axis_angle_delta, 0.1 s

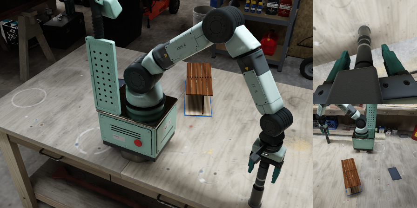R -81 -519 161, 0 0 -100, -15 -99 0, 70. Camera -927 -554 1003, 72 37 -58, 45 -89 -1

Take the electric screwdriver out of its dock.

position: 0.0 0.0 -0.1
